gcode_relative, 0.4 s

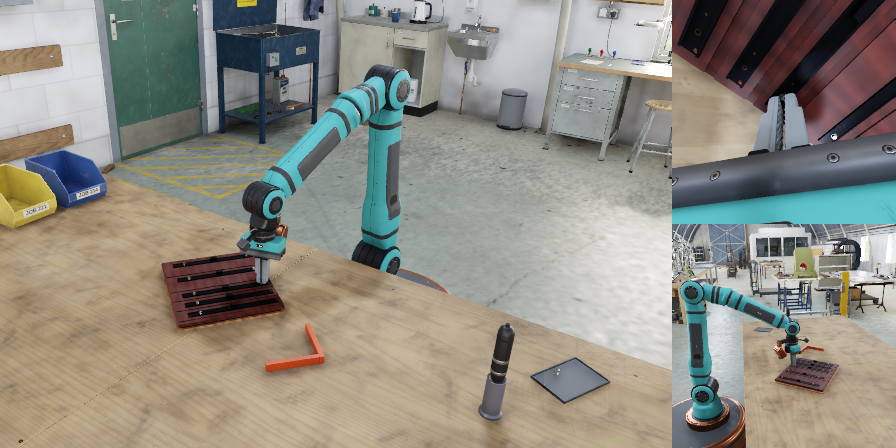R 593 -69 38, 2 -1 -100, 30 -95 1, 5. Base. Camera 1671 808 858, -77 -47 -43, -54 84 5

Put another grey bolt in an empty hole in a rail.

G91 G1 X-0.5 Y0.4 Z0.0 A-0.3 B0.3 C-6.3 S5.8
